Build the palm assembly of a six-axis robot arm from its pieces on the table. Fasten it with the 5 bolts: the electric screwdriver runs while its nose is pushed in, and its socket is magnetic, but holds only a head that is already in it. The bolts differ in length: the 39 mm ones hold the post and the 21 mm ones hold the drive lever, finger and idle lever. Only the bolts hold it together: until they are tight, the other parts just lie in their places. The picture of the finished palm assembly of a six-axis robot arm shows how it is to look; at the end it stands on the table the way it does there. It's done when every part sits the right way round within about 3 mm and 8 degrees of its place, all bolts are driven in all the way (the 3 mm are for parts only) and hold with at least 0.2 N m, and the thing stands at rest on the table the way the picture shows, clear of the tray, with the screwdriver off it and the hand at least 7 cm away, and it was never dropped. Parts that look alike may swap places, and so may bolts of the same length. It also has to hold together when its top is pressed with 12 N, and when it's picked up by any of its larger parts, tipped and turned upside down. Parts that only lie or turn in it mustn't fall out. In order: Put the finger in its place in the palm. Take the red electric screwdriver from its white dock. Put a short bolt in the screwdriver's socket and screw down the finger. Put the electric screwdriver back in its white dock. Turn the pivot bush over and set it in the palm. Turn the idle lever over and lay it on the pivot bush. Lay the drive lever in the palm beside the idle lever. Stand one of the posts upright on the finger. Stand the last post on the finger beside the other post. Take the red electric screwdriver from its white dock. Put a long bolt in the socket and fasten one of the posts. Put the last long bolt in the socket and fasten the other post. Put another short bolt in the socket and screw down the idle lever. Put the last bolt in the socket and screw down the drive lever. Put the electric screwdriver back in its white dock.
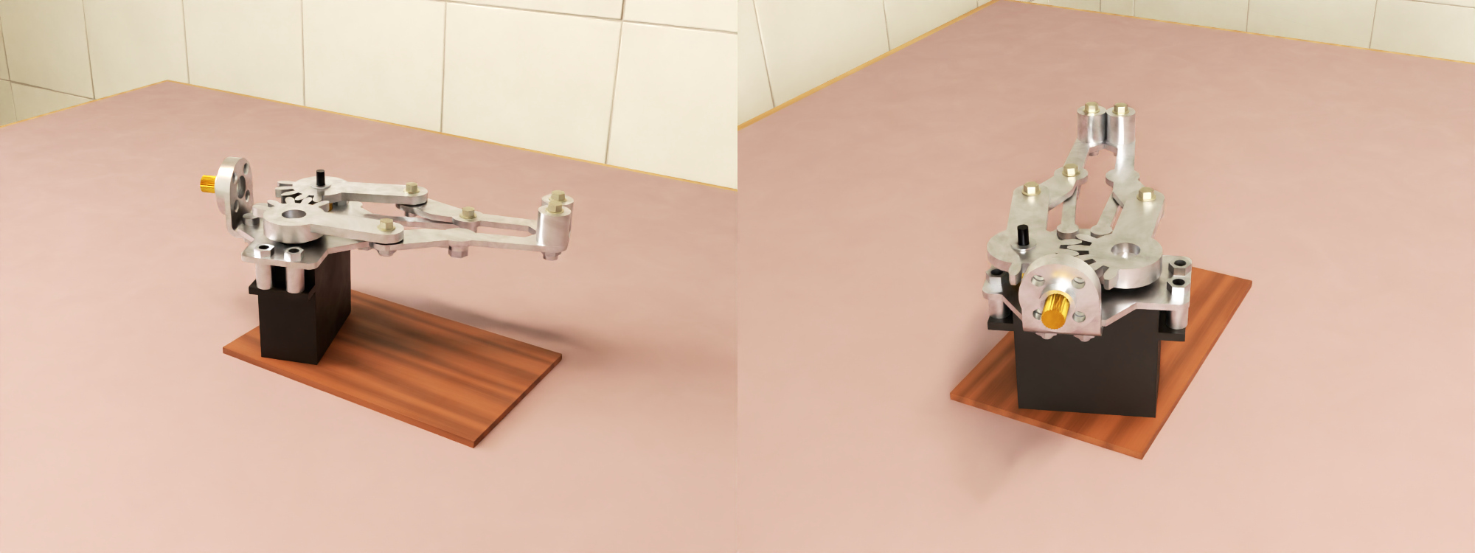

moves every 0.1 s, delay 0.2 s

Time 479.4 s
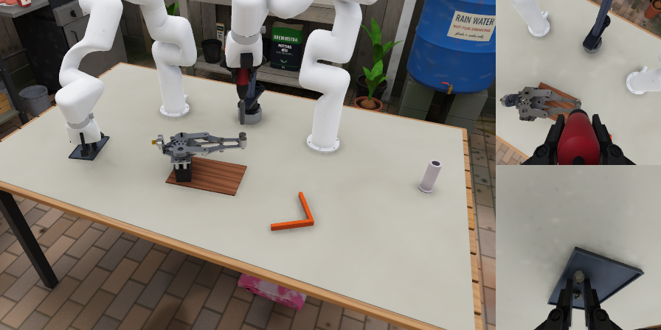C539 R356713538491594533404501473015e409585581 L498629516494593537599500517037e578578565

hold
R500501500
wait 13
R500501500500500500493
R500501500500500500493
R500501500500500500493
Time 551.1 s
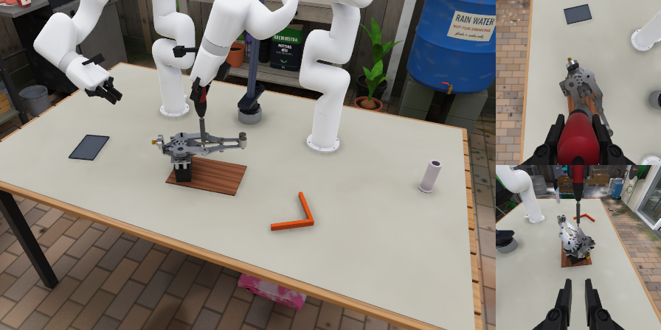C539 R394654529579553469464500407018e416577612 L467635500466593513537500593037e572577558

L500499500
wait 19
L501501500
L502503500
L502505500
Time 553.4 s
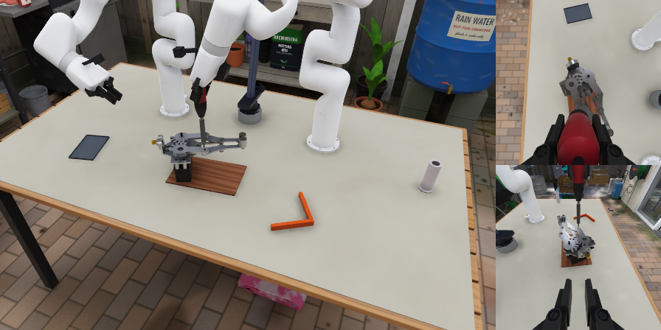C539 R394655529579553469464500407018e416577612 L467635500466593513537500593037e572577557

L501504500
L500503501
L500502501
L500502500
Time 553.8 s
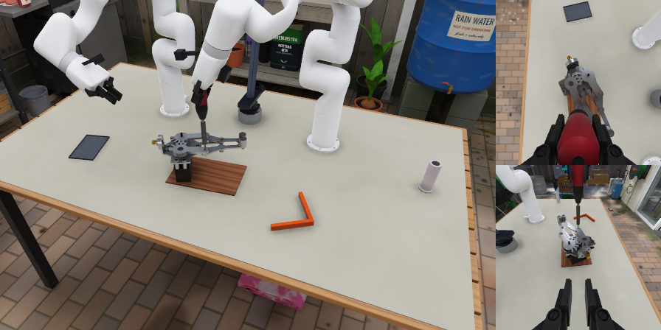C539 R394655529579553469464500407018e416577612 L467638500466593513537500593037e572577558

L500502499
L501503499
L501502500
L501501500
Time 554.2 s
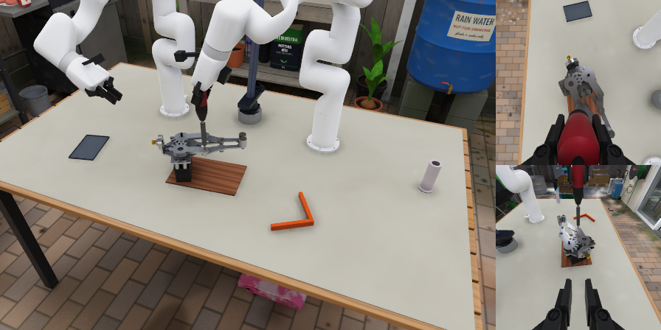C539 R394655529579553469464500407018e416577612 L467639500466593514537500593037e572577558

L500502500
L500502500
L500501500
L501502500
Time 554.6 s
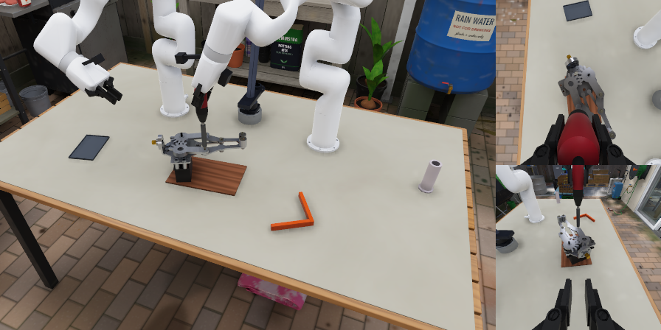C539 R394655529579553469464500407018e416577612 L467640500465593513537500593037e572577558

L501503500
L500503500
L500502500
L500502500
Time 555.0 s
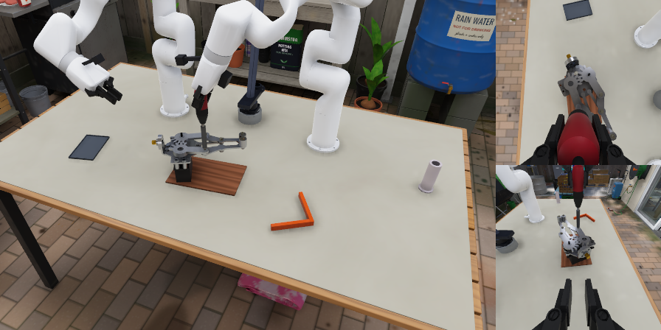C539 R394654529579553469464500407018e416577612 L467642500465593513537500593037e572577558

L500499500
hold
hold
L501499500
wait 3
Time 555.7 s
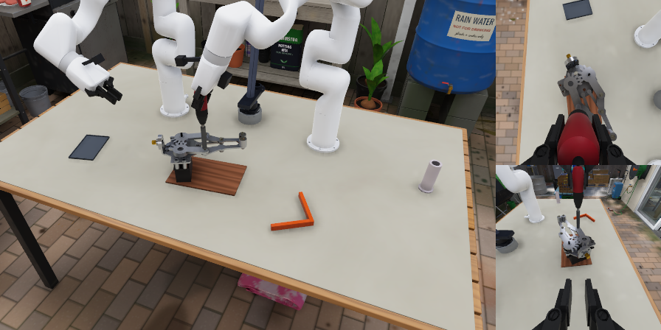C539 R394654529579553469464500407018e416577612 L467642500465593513537500593037e572577558

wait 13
L500501500
L500504500
L501506500
L501507500
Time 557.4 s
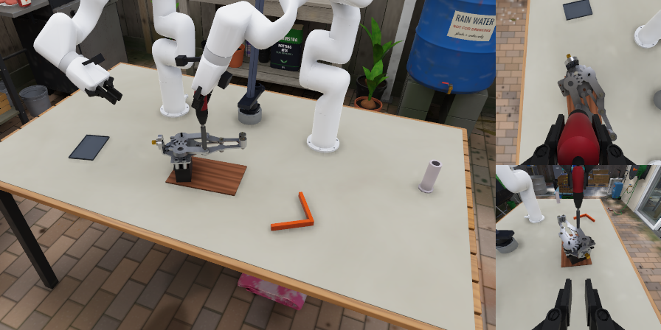C539 R394654529579553469464500407018e416577612 L467642500466593514537500593037e572577557

L501506500
hold
L501506500
hold
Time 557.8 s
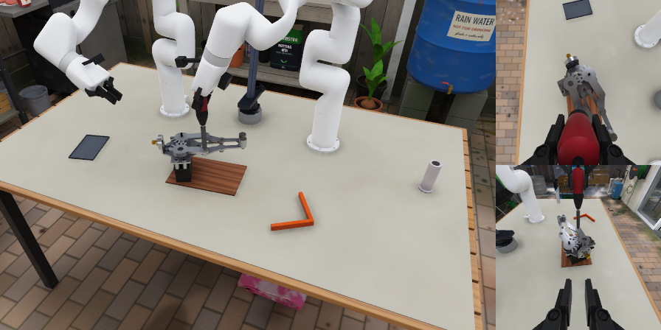C539 R394654529579553469464500407018e416577612 L467643500465593514537500593037e572577557

L501507500
hold
hold
hold
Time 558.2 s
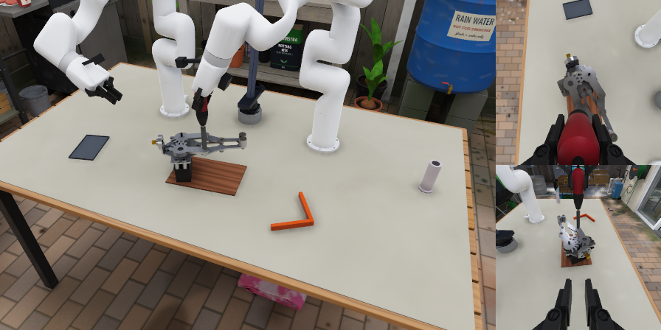C539 R394654529579553469464500407018e416577612 L467643500465593514537500593037e572577557

L501506500
L501507500
hold
L501506501499500499500
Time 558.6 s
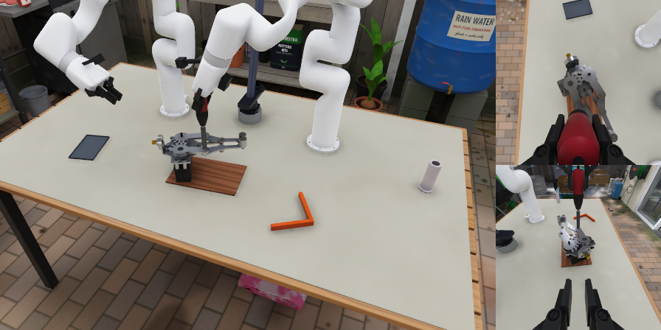C539 R394654529579553469464500407018e416577612 L467643500465593514537500593037e572577557

L501506501
hold
L501506500
L501507500
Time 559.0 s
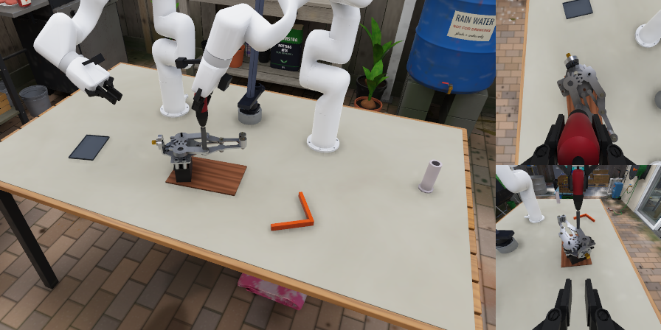C539 R394654529579553469464500407018e416577612 L467644500465593513537500593037e572577558

hold
hold
L501506500
L501507500
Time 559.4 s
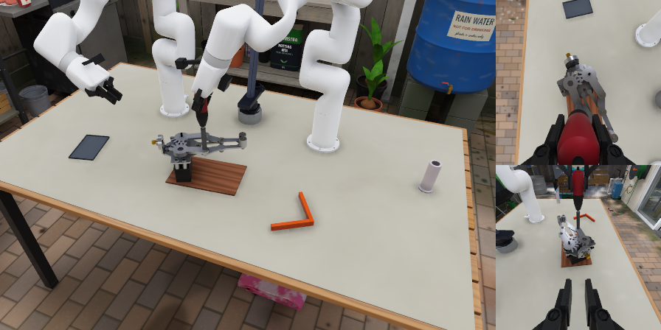C539 R394654529579553469464500407018e416577612 L467644500466593513537500593037e572577557

hold
hold
hold
L501507500
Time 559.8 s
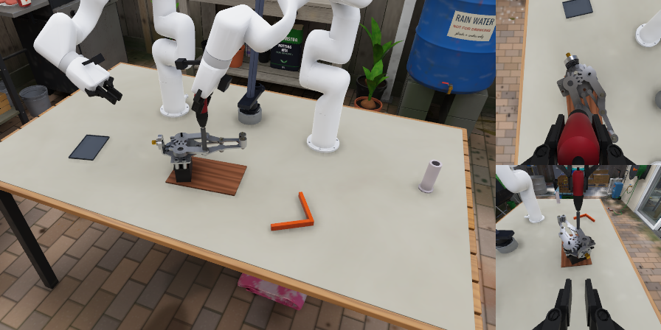C539 R394654529579553469464500407018e416577612 L467644500466593513537500593037e572577557

hold
hold
hold
hold
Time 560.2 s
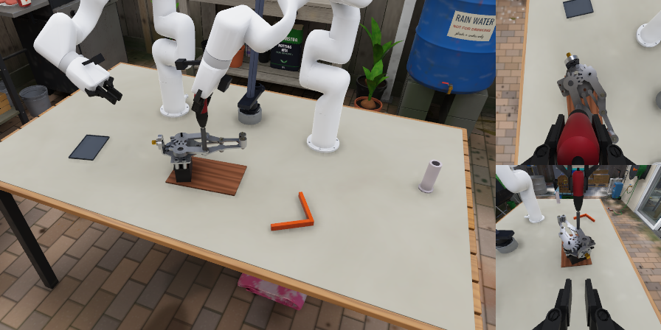C539 R394654529579553469464500407018e416577612 L467644500466593513537500593037e572577557

hold
hold
hold
hold
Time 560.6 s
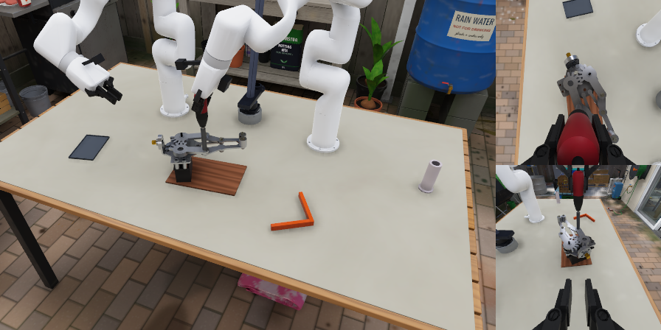C539 R394654529579553469464500407018e416577612 L467644500466593513537500593037e572577557

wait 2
L501505500
L501502500
L501499500
L501496500
L500493500
L500488499
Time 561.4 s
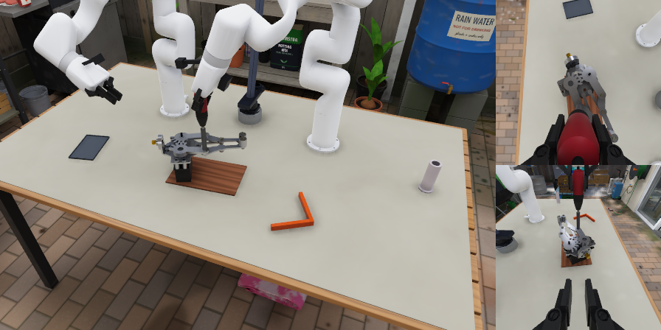C539 R394655529579553469464500407018e416577612 L467643500466593513537500593037e572577557

L500480499
L500478500
L499482501
L499488501
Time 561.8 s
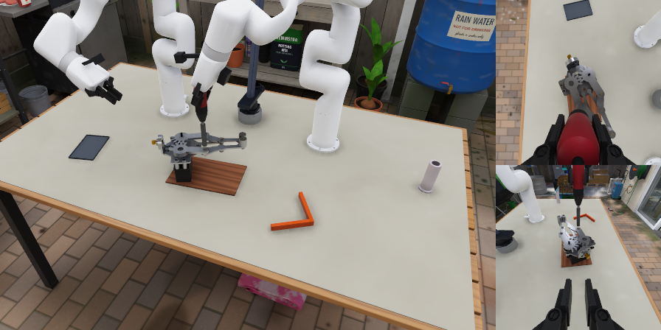C539 R394655529579553469464500407018e416577612 L467637500466593513537500593037e572577558

L500494500
L500497500500500501500
hold
hold
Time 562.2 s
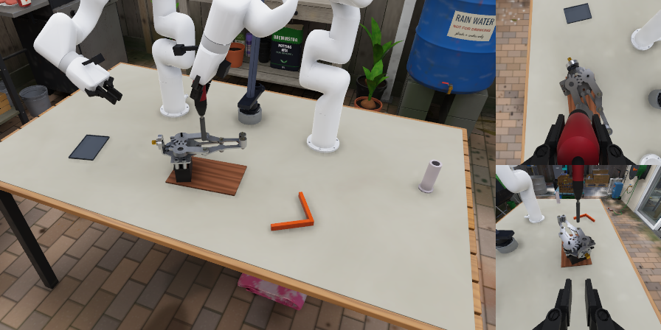C539 R394655529579553469464500407018e416577612 L467634500466593513537501593037e573577558

hold
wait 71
L503499499
L513500499500497500500
L526500498500494499500
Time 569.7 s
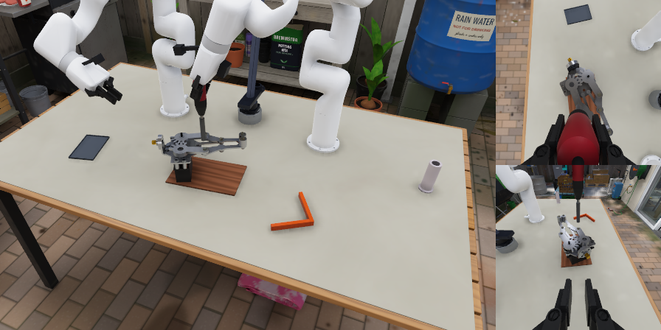C539 R394655529579553469464500407018e416577612 L467634500466593513537501593037e573577558

L538500498500491498500
L547501497500488498500
L551501497501487498500
L551500496501488497500
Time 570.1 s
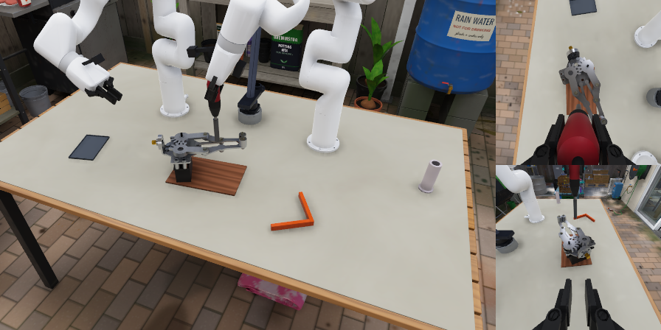C539 R394655529579553469464500407018e416577612 L483635499466594508524500597037e580579570

L552500495500488497500
L554501495500487497500
L550503497501488497500
L550502497500489497500
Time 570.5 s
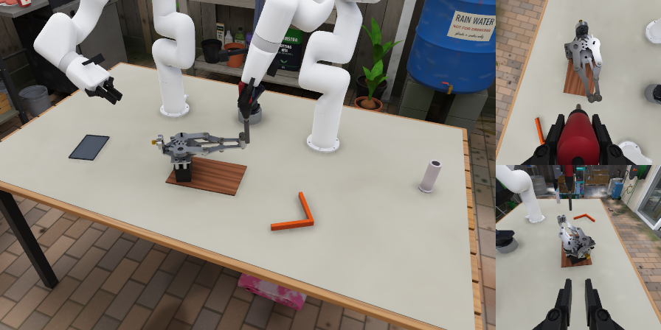C539 R394655529579553469464500407018e416577612 L505635497468595502505499600037e586584584

L550501497500489498500
L554500496500487498500
L552502496501487498500
L551503496500487498500e500514519
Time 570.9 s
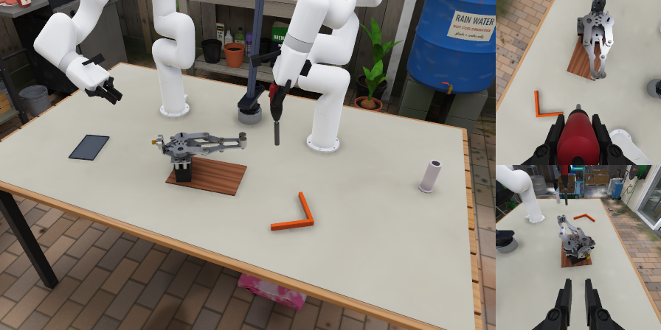C539 R394655529579553469464500407018e416577612 L528636496471596497487499599037e588591595

L548504497500488499500
L548502496499488499500
L549501495500488499500
L550500495500488499500
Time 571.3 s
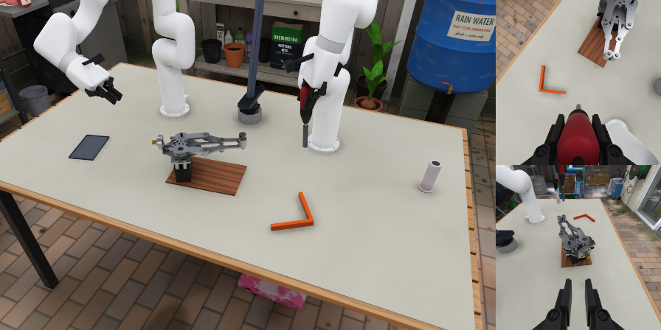C539 R394654529579553469464500407018e416577612 L550638495473596491468500595037e587598603

L551500496499488499500
L551500496499487499500
L550499497500487499500e490500501
L552500497500487499500
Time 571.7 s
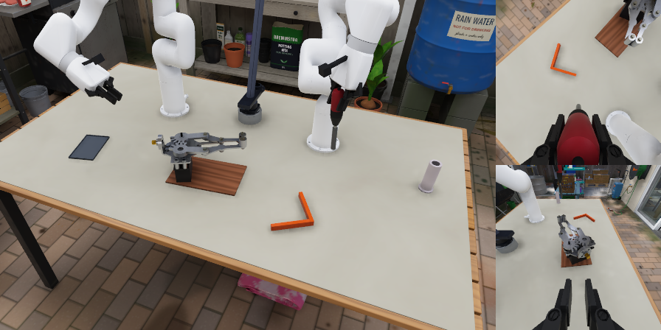C539 R394654529579553469464500407018e416577612 L572639493475596485451501587037e581600606

L552502497499487500500
L553504496499487500500
L552502496498488500500e495491491
L548501496498489500500
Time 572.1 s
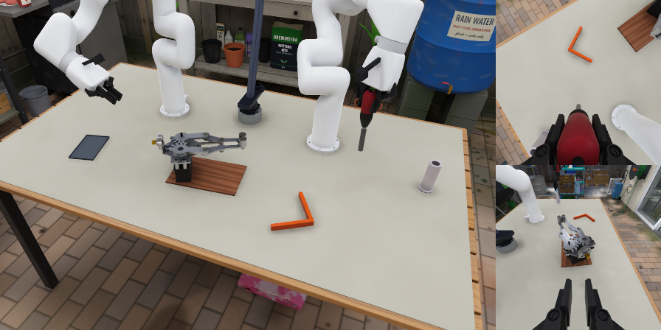C539 R394654529579553469464500407018e416577612 L595640492478596480435501576037e577598605

L551500496498488501500
L552500497499487501500
L551500496499487501500e504487482
L550500496498488501500
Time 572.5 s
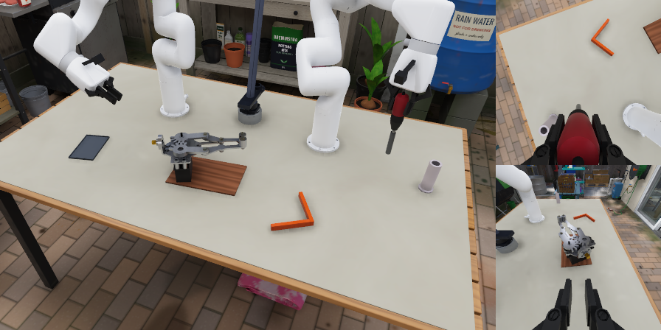C539 R394654529579553469464500407018e416577612 L617641490481595474422501563037e576592599

L549500497498488501500
L546500497498488501500
L546501497499489501500
L543501498499490501500
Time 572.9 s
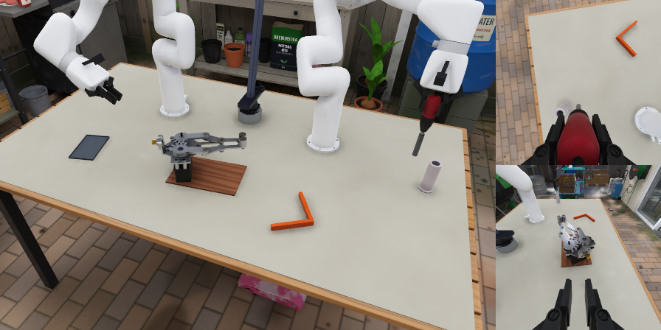C539 R394654529579553469464500407018e416577612 L639642489484594469412500547037e579587590

L530500498499493500500e508494486
L516499499499496499500
L506499499
L501499499500499500500
